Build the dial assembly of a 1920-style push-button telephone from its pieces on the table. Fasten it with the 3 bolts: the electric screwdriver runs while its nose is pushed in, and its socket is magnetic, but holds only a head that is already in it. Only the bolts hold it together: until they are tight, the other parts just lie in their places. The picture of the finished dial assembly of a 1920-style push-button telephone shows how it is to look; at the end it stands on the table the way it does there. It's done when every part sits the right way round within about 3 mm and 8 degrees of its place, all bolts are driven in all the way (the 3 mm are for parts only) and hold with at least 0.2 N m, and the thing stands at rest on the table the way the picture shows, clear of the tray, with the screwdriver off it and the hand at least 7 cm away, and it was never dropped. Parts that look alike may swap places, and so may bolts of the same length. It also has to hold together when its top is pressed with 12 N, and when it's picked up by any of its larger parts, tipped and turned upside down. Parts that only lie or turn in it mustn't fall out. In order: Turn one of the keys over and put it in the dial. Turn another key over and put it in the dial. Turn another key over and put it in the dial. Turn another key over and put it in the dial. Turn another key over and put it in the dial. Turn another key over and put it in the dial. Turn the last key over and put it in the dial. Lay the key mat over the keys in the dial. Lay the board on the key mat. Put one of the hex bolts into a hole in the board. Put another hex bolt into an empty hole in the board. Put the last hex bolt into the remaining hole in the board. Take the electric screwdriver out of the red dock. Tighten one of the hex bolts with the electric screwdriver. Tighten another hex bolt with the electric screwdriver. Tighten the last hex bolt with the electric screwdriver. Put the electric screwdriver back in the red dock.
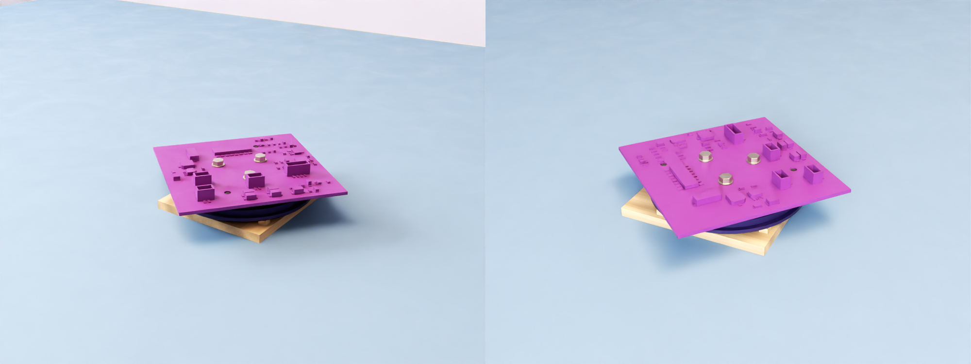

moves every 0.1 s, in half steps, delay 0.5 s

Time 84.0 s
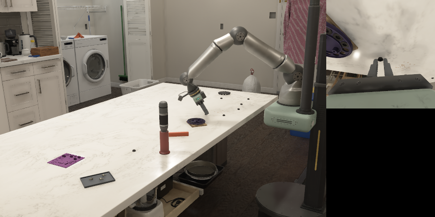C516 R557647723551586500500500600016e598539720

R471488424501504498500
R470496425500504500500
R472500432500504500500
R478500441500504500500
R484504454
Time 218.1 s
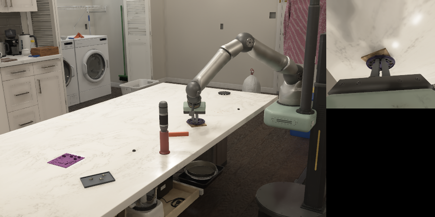C516 R536645688507586550401500514006e600544692

R473416492468500504500
R473420492469500502500
R474428493470500503500
R473440495473500503500
R477454496480500501500
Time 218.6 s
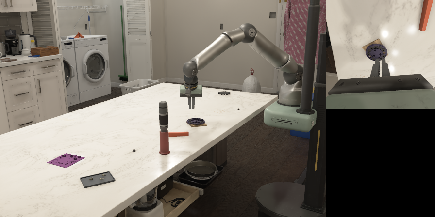C516 R530623686504596529401499514006e605533703

R484470497486500501500
R494484498
hold
hold
hold
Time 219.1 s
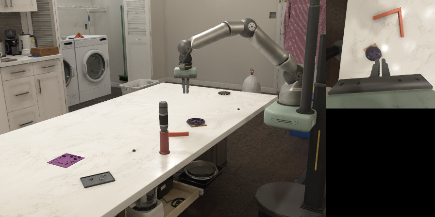C516 R523605685500600504401500514006e607529713

hold
B500501500
B500505500
B500512500
B500519500
B500526500
B500532499
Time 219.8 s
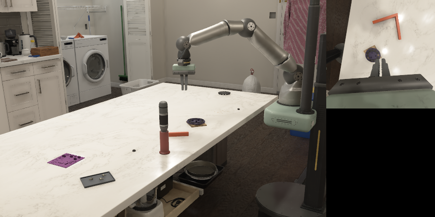C516 R522603685500600501401500514006e607529714

B500538499
B500543500
B500548500
B500553499
B500558499
